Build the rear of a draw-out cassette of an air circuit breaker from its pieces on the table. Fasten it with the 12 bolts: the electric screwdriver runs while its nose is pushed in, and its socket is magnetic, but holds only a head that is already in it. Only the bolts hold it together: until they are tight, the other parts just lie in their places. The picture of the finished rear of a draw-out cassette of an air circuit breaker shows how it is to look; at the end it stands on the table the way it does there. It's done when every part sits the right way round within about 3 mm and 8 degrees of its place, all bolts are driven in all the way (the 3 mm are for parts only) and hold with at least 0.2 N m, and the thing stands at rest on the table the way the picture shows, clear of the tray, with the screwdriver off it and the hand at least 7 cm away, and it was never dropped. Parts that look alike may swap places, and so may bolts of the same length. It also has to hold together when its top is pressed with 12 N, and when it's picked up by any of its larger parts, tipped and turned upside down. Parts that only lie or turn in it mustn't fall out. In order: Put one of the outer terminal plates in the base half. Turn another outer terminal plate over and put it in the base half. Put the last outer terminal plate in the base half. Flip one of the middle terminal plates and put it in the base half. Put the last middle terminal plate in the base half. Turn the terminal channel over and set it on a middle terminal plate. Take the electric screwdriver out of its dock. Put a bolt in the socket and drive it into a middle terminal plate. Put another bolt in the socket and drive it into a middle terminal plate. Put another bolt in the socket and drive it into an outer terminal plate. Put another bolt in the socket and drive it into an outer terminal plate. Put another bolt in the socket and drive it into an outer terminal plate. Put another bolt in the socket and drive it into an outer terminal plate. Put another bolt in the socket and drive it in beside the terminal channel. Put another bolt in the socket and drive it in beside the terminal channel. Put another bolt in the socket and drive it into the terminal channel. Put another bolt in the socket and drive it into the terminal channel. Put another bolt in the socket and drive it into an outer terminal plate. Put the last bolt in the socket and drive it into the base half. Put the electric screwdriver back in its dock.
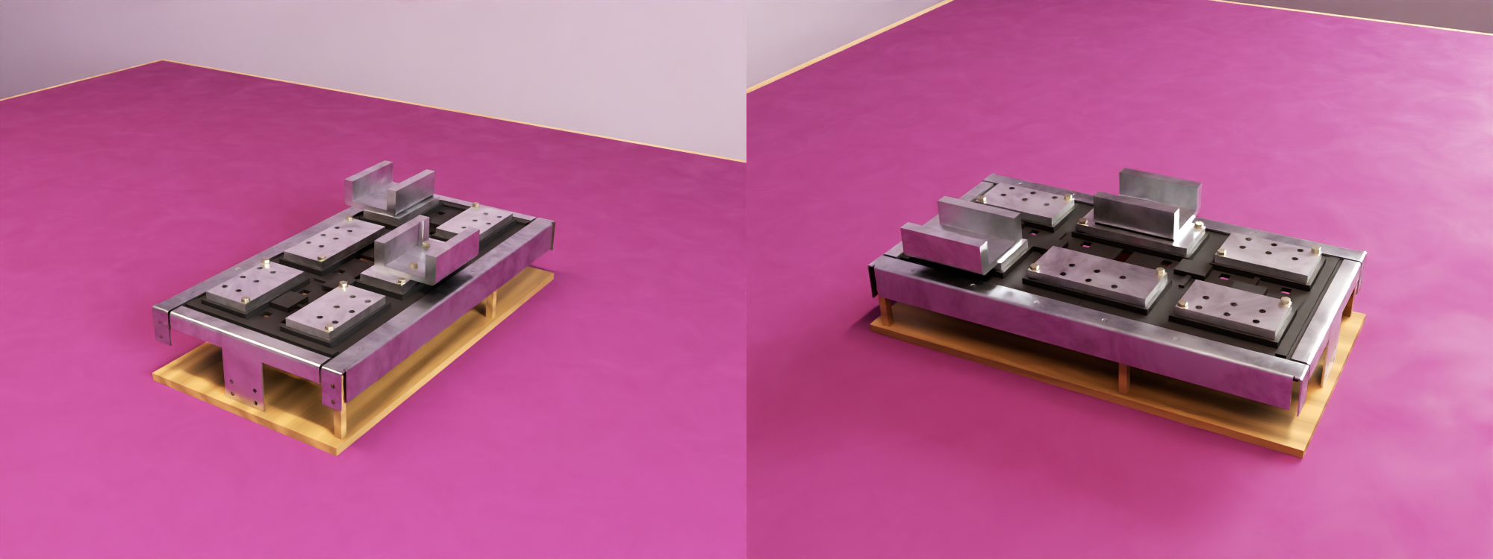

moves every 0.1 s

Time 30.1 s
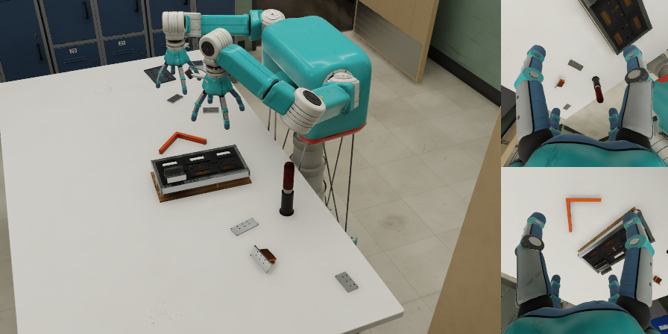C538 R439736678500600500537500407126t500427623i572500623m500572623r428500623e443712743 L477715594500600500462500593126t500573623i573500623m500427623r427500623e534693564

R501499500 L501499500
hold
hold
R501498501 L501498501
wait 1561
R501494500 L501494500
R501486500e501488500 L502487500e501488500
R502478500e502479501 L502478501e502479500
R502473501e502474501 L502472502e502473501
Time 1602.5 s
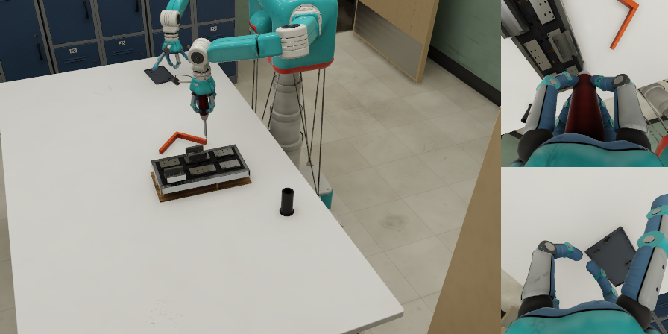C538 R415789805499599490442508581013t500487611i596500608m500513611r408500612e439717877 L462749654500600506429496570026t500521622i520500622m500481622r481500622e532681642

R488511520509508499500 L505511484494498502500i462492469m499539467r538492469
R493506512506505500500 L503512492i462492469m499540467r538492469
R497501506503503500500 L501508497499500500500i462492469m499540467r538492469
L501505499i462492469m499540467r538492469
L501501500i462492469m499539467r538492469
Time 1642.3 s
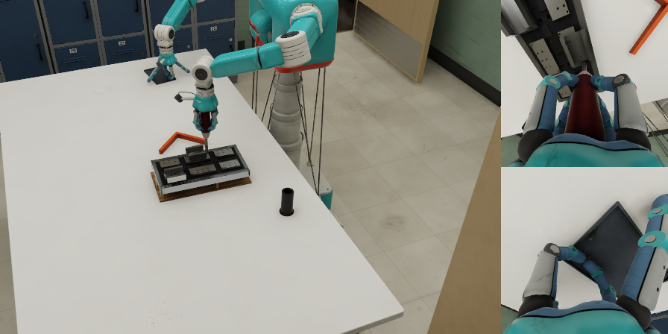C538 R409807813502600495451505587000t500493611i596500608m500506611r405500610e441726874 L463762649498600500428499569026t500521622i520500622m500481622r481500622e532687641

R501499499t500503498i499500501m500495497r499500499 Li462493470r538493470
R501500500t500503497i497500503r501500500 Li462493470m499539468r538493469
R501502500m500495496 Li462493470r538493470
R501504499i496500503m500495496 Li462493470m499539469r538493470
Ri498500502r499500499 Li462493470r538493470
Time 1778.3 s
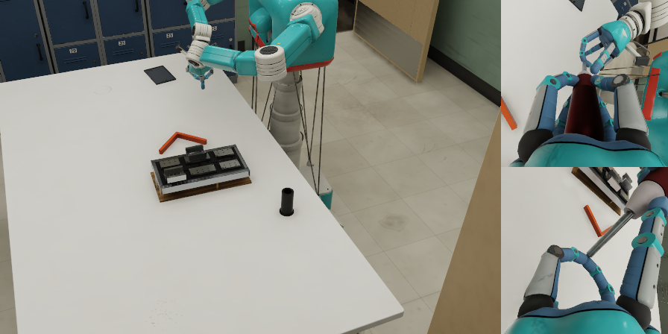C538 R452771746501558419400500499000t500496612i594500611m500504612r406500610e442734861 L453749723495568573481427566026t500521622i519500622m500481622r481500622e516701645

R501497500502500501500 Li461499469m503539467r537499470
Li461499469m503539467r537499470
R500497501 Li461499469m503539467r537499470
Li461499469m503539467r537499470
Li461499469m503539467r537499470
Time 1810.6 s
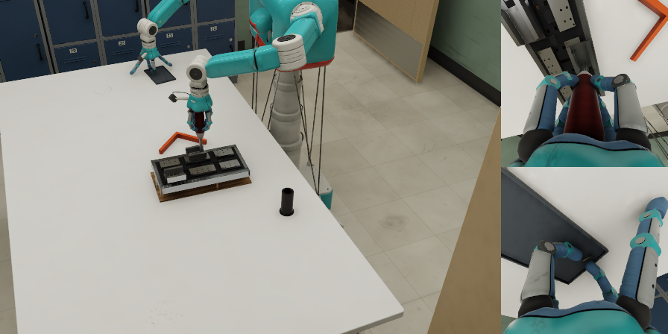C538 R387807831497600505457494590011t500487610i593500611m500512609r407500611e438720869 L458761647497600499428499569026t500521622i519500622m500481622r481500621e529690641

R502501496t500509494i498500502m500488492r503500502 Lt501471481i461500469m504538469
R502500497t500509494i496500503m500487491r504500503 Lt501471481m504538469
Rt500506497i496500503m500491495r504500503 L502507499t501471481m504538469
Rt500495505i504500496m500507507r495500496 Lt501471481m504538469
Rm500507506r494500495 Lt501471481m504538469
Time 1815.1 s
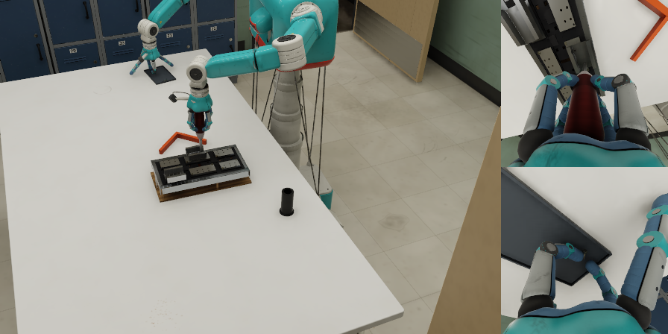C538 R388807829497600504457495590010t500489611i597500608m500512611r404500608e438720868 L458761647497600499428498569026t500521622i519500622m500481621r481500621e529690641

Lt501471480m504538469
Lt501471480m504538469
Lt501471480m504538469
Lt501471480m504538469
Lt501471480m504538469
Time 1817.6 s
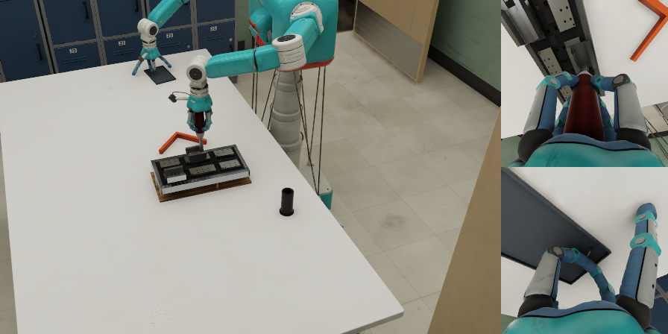C538 R388806830497600505457495590000t500498610i585500617m500505610r415500617e438720869 L458761647497600499428499569026t500521622i519500622m500481622r481500621e529690641

R500491499i495500503r506500503 Lt501471480i461501469m504538470
R500493499r506500503 Lt501471480m504538470
Lm504538470
Ri499500501r505500502 Lt501471480m504538470
R500498499i499500501 Lt501471480m504538470
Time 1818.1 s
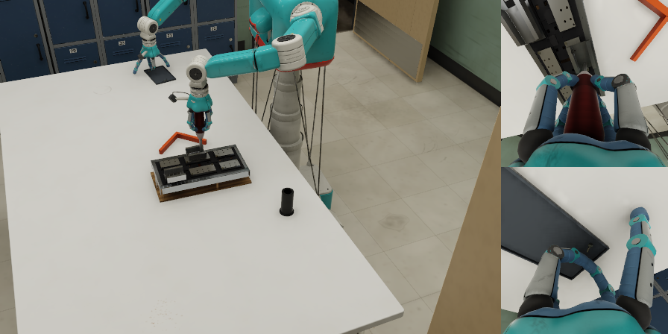C538 R388804830497600505457495590000t500498610i581500620m500505610r422500621e438718870 L458761647497600499428499569026t500521622i519500622m500481622r481500621e529690641

Ri499500500 Lt501471480m504538470
Ri503500498 Lt501471480m504538470
Ri503500498 Lt501471480m504538470
Ri499500500 Lt501471480m504538470
Ri499500501 Lt501471480i461501468m504538470
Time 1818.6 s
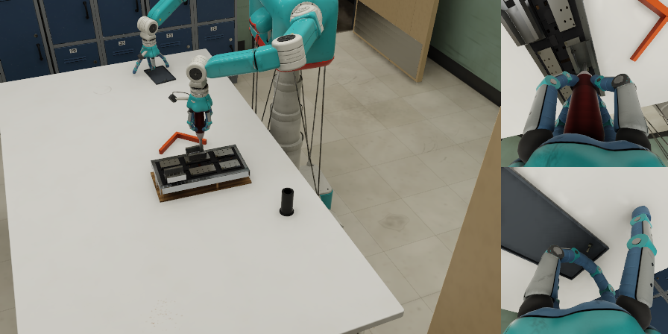C538 R387804829497600505457495590000t500498610i581500619m500505610r425500622e438718870 L458761647497600499428499569026t500521622i519500622m500481622r481500621e529690641

Ri498500501 Lt501471480m504538470
Lt501471480m504538470
Ri501500499 Lt501471480i461501469m504538470
Ri500500499 Lt501471480m504538470
Ri499500500 Lt501471480m504538470
Ri497500501 Lt501471480i461501468m504538470
Ri496500502 Lt501471480i461501468m504538470
Lt501471480m504538470
Lt501471480m504538470
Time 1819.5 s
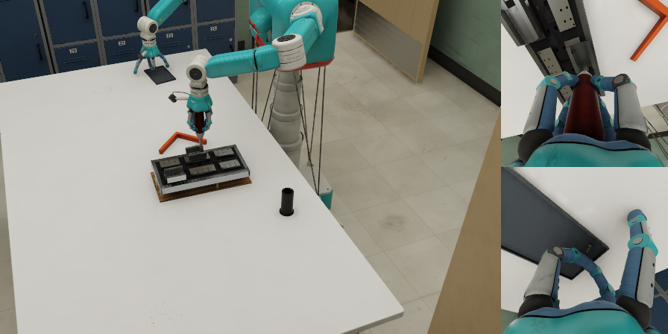C538 R388804829497600505457495590000t500498610i576500622m500505610r425500622e438718870 L458761647497600499428499569026t500521622i519500622m500481622r481500621e529690641

Lt501471480m504538470
Lt501471480m504538470
Lt501471480m504538470
Lt501471480m504538470
Lt501471480m504538470
Lt501471480m504538470
Lt501471480m504538470
Lt501471480m504538470
Lt501471480m504538470
Lt501471480m504538470
Lt501471480m504538470
Lt501471480m504538470
Lt501471480m504538470
Lt501471480m504538470
Lt501471480m504538470
Lt501471480m504538470
Lt501471480m504538470
Lt501471480m504538470
Lt501471480m504538470
Lt501471480m504538470
Lt501471480m504538470
Lt501471480m504538470
Lt501471480m504538470
Lt501471480m504538470
Lt501471480m504538470
Lt501471480m504538470
Lt501471480m504538470
Lt501471480m504538470
Lt501471480m504538470
Lt501471480m504538470
Lt501471480i461501468m504538470
Lt501471480i461501468m504538470
Lt501471480i461501468m504538470
Lt501471480i461501468m504538470
Lt501471480i461501468m504538470
Lt501471480i461501468m504538470
Lt501471480i461501468m504538470
Lt501471480i461501468m504538470
Lt501471480i461501468m504538470
Lt501471480i461501468m504538470
Lt501471480i461501468m504538470
Lt501471480i461501468m504538470
Rm500476474 Lt501471480i461501468m504538470
Rt500511489i504500498m500481481r495500498 Lt501471480i461501468m504538470
Rt500500497i512500494m500494494r487500493 Lt501471480i461501468m504538470
Rt500491501i515500491m500506500r483500490 Lt501471480i461501468m504538470
Rt500490502i513500492m500509502r485500490 Lt501471480i461501468m504538470
Rr490500493 Lt501471480i461501468m504538470
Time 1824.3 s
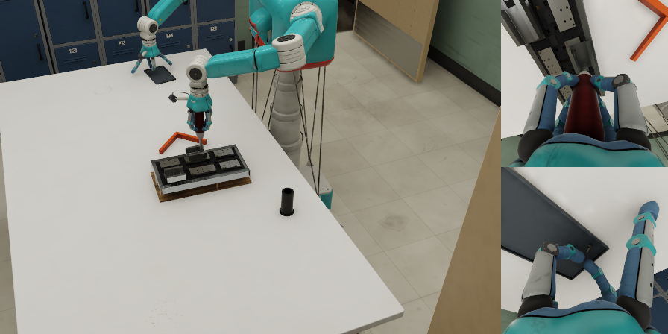C538 R388804829497600505457495590007t500489611i589500615m500510610r408500612e438718870 L458761647497600499428499569026t500521622i519500622m500481622r481500621e529690641

Ri505500496m500505502r494500495 Lt501471480i461501468m504538470
Lt501471480i461501468m504538470
Ri503500497 Lt501471480i461501468m504538470
Ri503500497 Lt501471480i461501468m504538470
Ri503500497 Lt501471480i461501468m504538470
Ri506500494 Lt501471480i461501468m504538470
Ri507500494 Lt501471480i461501468m504538470
Lt501471480i461501468m504538470
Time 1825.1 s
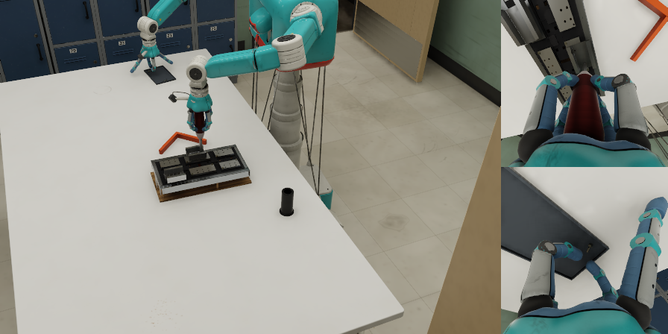C538 R388804829497600505457495590012t500487611i594500610m500513611r404500609e438718870 L458761647497600499428499569026t500521622i519500622m500481622r481500621e529690641

Ri503500497 Lt501471480i461501468m504538470
Ri501500499 Lt501471480i461501468m504538470
Lt501471480i461501468m504538470
R500497500 Lt501471480i461501468m504538470
R500495500 Lt501471480i461501468m504538470
R500490500 Lt501471480i461501468m504538470
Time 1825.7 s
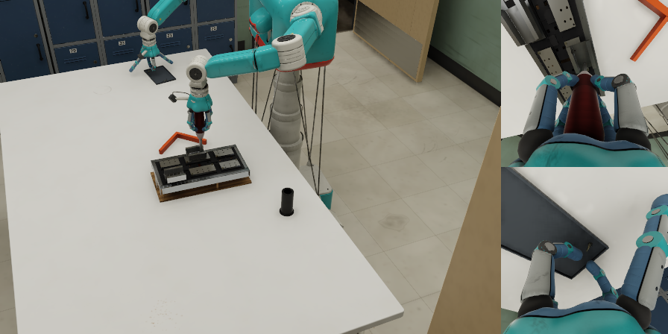C538 R387803830497600505457495590012t500487611i596500608m500513611r404500609e438718870 L458761647497600499428499569026t500521622i519500622m500481622r481500621e529690641

R500484500 Lt501471480i461501468m504538470
R500481500 Lt501471480i461501468m504538470
R501480499 Lt501471480i461501468m504538471r535501475
R500483498 Lt501471480i461501468m504538470
R500487499 Lt501471480i461501468m504538471r535501475
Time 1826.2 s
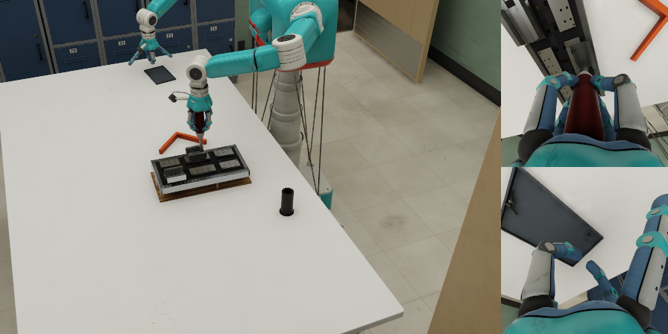C538 R387794829497600504457495590012t500487611i596500608m500513611r404500609e438713873 L458761647497600499428499569026t500521622i519500622m500481622r481500621e529690641

R501493500 Lt501471480i461501468m504538470
Lt501471480i461501468m504538471r535501475
R500498499 Lt501471480i461501468m504538471r535501475
Lt501471480i461501468m504538471r535501475
Lt501471480i461501468m504538471r535501475
Lt501471480i461501468m504538471r535501475
Lt501471480i461501468m504538471r535501475
Lt501471480i461501468m504538471r535501475
Lt501471480i461501468m504538471r535501475
L502504499t501471480i461501468m504538471r535501475
L502502499t501471480i461501468m504538471r535501475
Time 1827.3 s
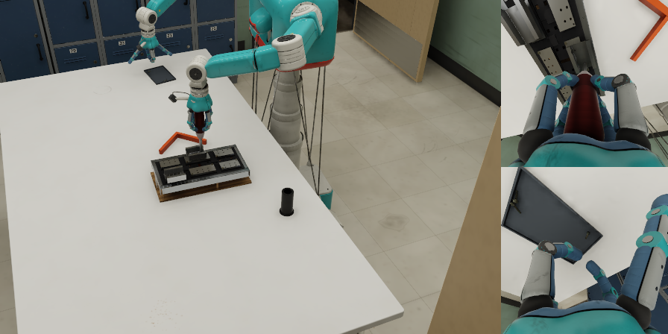C538 R387793829497600505457495590012t500487611i596500608m500513611r404500609e438712873 L458761647498600499428499569026t500521622i519500622m500481622r481500622e529690641

L502498500t501470480i461501468m504538471r535501475
L502492500t501471480i461501467m504538470
L502487500t501471480i461501467m504538470r535501474
L501483500t501471480i460501466m504538470r535501474
L500479501m504538470r535501474
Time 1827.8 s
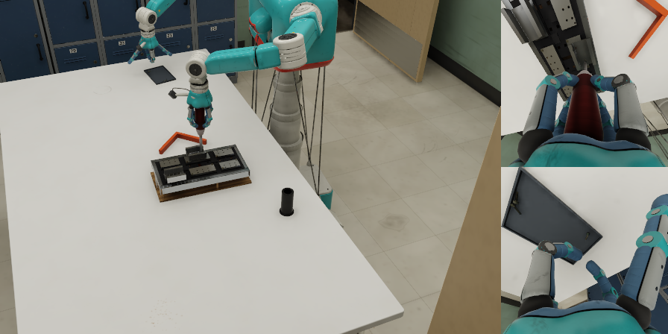C538 R387793829497600505457495590012t500487611i596500608m500513611r404500609e438712873 L459756647498600500428499569026t500520622i519500622m500481622r481500622e530688641

L500483502i460501467m504538470r535501474
L500489500t501471480i460501467m504538470r535501474
L500493500i460501467m504538470r535501474
Li460501467m504538470r535501474
Li460501467m504538470r535501474
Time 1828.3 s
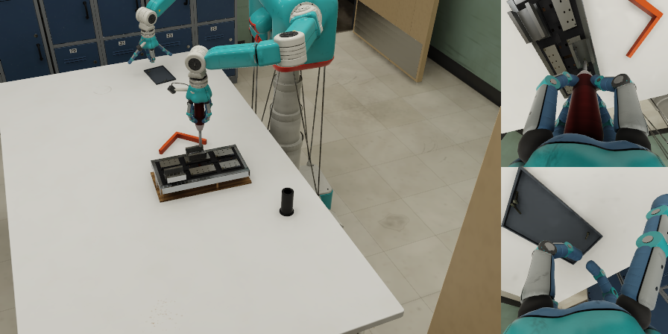C538 R387793829497600505457495590012t500487611i596500608m500513611r404500609e438712873 L458753647498600500428499569026t500520622i519500622m500481622r481500622e531687641

Lt501471481i460501467m504538470r535501474
Lt501471481i460501467m504538470r535501474
Lt501471481i460501467m504538470r535501474
Li460501467m504538470r535501474
Li460501467m504538470r535501474
Li460501467m504538470r535501474
Li460501467m504538470r535501474
Lt501471480m504538469
Lt501471480m504538469
Lt501471481i460501467m504538470r535501474
Lt501471481i460501467m504538470r535501474
Lt501471481i460501467m504538470
Lt501471480m504538469
Lt501471480m504538469
Lt501471480i460501467m504538469r536501473
Lt501471480i460501467m504538469r536501473
Lt501471480i460501467m504538469
Lt501471480i460501467m504538469
Lt501471480i460501467m504538469
Lt501471480i460501467m504538469
Lt501471480i460501467m504538469
Lt501471480i460501467m504538469r536501473
Lt501471481i460501467m504538469r536501473
Lt501471481i460501467m504538469r536501473
Lt501471481i460501467m504538469r536501473
Lt501471481i460501467m504538469r536501473
Lt501471481i460501467m504538469r536501473
Lt501471481i460501467m504538469r536501473
Lt501471481i460501467m504538469r536501473
Lt501471481i460501467m504538469r536501473
Lt501471481i460501467m504538469r536501473
Lt501471481i460501467m504538469r536501473
Lt501471481i460501467m504538469r536501473
Lt501471481i460501467m504538469r536501473
Lt501471481i460501467m504538469r536501473
Lt501471481i460501467m504538469r536501473
Lt501471481i460501467m504538469r536501473
Lt501471481i460501467m504538469
Lt501471481i460501467m504538469
Lt501471481i460501467m504538469
Lt501471481i460501467m504538469
Lt501471481m504538469
Lt501471481m504538469
Lt501471481m504538469
Lt501471481m504538469
Lt501471481m504538469
Lt501471481m504538469
Lt501471481m504538469
Lt501471481m504538469
Lt501471481m504538469
Lt501471481m504538469
Lt501471481m504538469
Lt501471481m504538469
Lt501471481m504538469
Lt501471481m504538469
Lt501471481m504538469
Lt501471481m504538469
Lt501471481m504538469
Lt501471481m504538469
Lt501471481m504539468
Lt501471481m504539468
Lt501471481m504538468
Lt501471481m504538468
Lt501471481m504538468
Lt501471481m504538468
Lt501471481m504539468
Lt501471481m504539468
Lt501471481m504539468
Lt501471481m504539468
Lt501471481i461501468m504539468
Lt501471481m504539468
Lt501471481m504539468r536501472
Lt501471481m504539468
Lt501471481m504539468
Lt501471481m504539468
Lt501471481m504539468
Lt501471481m504539468
Lt501471481m504539468
Lt501471481m504539468
Lt501471481m504539468
Lt501471481m504539468
Lt501471481m504539468
Lt501471481m504539468
Lt501471481m504539468
Lt501471481m504539468
Lt501471481m504539468
Lt501471481m504539468
Lt501471481m504539468
Lt501471481m504539468
Lt501471481m504539468
Lt501471481m504539468
Lt501471481m504539468
Lt501471481m504539468
Lt501471481m504539468
Lt501471481m504539468
Lt501471481m504539468
Lt501471481m504539468
Lt501471481m504539468
Lt501471481m504539468
Lt501471481m504539468
Lt501471481m504539468
Lt501471481m504539468
Lt501471481m504539468
Lt501471481m504539468
Lt501471482m504539468
Lt501471482m504539468
Lt501471481m504539468
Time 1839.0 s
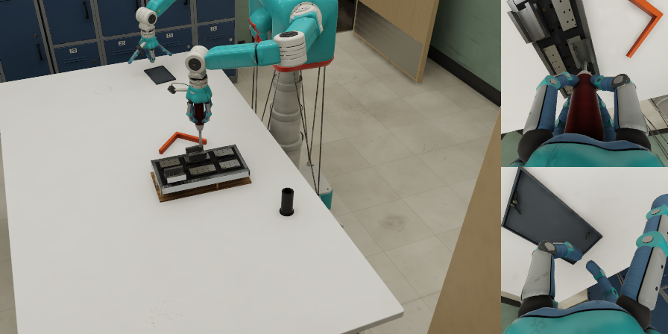C538 R387793829497600505457495590012t500487611i596500608m500513611r404500609e438712873 L458753647498600499428499569026t500521622i519500622m500481622r481500622e531687641

Lt501471481m504539468
Lt501471481m504539468
Lt501471481m504539468
Lt501471481m504539468
Lt501471481m504539468
Lt501471481m504539468
Lt501471481m504539468
Lt501471481m504539468
Lt501471481m504539468
Lt501471481m504539468
Lt501471481m504539468
Lt501471481m504539468
Lt501471481m504539468
Lt501471481m504539468
Lt501471481m504539468
Lt501471481m504539468
Lt501471481i461501469m504539468
Lt501471481i461501469m504539468
Lt501471481i461501469m504539468
Lt501471481i461501469m504539468
Lt501471481i461501469m504539468
Lt501471481i461501469m504539468
Lt501471481i461501469m504539468
Lt501471481i461501469m504539468
Lt501471481i461501469m504539468
Lt501471481i461501469m504539468
Lt501471481i461501469m504539468
Lt501471481i461501469m503539468
Lt501471481i461501469m503539468
Lt501471481i461501469m503539468
Lt501471481i461501469m503539468
Lt501471481i461501469m503539468
Lt501471481i461501469m503539468
Lt501471481i461501469m503539468
Lt501471481i461501469m503539468
Lt501471481i461501469m503539468
Lt501471481i461501469m503539468
Lt501471481i461501469m503539468
Lt501471481i461501469m503539467r536501471
R500498501500497500500 Lt501471481i461501469m503539467
R499498500499493500500 Lt501471481i461501469m503539468
R499498499498489499500 Lt501471481i461501469m503539468
R498498499498486498500 Lt501471481i461501469m503539468
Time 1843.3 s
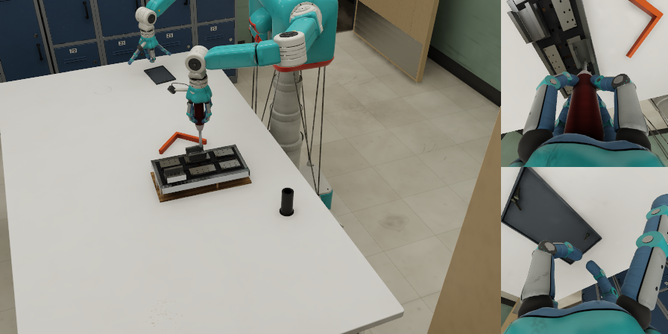C538 R387793829498600503448496585012t500487611i596500608m500513611r404500609e438712873 L458753647498600500428499569026t500521622i519500622m500481622r481500622e531687641

R498498499498484499500 Lt501471481i461501469m503539468
R499498499498485499500 Lt501471481i461501469m503539468
R499498499499489499500 Lt501471481i461501469m503539468
R499499499499492499500 Lt501471481i461501469m503539468
R500499500 Lt501471481i461501469m503539468
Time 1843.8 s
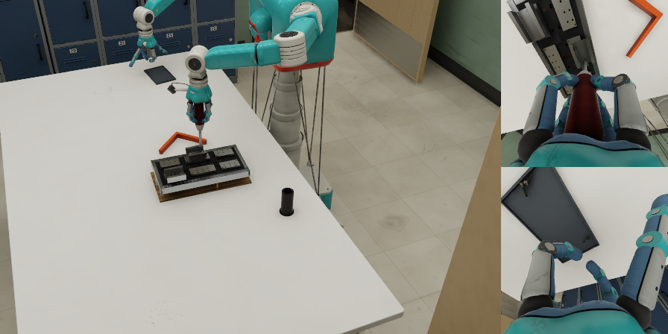C538 R385793828500600500429500571012t500487611i596500608m500513611r404500609e437713872 L458753647498600499428499569026t500521622i519500622m500481622r481500622e531687641

Lt501471481i461501469m503539468r536501472
Lt501471481i461501469m503539468r536501472
Lt501471481i461501469m503539467
Lt501471481i461501469m503539467
Lt501471481i461501469m503539467
Lt501471481i461501469m503539467
Lt501471481i461501469m503539467
Lt501471481i461501469m503539467
Lt501471481i461501469m503539467
Lt501471481i461501469m503539467
Lt501471481i461501469m503539467
Lt501471481i461501469m503539467
Lt501471481i461501469m503539467
Lt501471481i461501469m503539467
Lt501471481i461501469m503539467
Lt501471481i461501469m503539467r536501471
Lt501471481i461501469m503539467r536501471
Lt501471481i461501469m503539467
Lt501471481i461501469m503539467
Lt501471481i461501469m503539467
Lt501471481i461501469m503539467
Lt501471481i461501469m503539467
Lt501471481i461501469m503539467
Lt501471481i461501469m503539467
Lt501471481i461501469m503539467
Lt501471481i461501469m503539467
Lt501471481i461501469m503539467
Lt501471481i461501469m503539467
Lt501471481i461501469m503539467r536501471
Lt501471481i461501469m503539467r536501471
Lt501471481i461501469m503539467r536501471
Lt501471481i461501469m503539467r536501471
Lt501471481i461501469m503539467r536501471
Lt501471481i461501469m503539467r536501471
Lt501471481i461501469m503539467r536501471
Lt501471481i461501469m503539467r536501471
Lt501471481i461501469m503539467r536501471
Lt501471481i461501469m503539467r536501471
Lt501471481i461501469m503539467r536501471
Lt501471481i461501469m503539467r536501471
Lt501471481i461501469m503539467r536501471
Lt501471481i461501469m503539467r536501471
Lt501471481i461501469m503539467r536501471
Lt501471481i461501469m503539467r536501471
Lt501471481i461501469m503539467r536501471
Lt501471481i461501469m503539467r536501471
Lt501471481i461501469m503539467r536501471
Lt501471481i461501469m503539467r536501471
Lt501471481i461501469m503539467r536501471
Lt501471481i461501469m503539467r536501471
Lt501471481i461501469m503539467r536501471
R501500500501499501500 Lt501471481i461501469m503539467r536501471
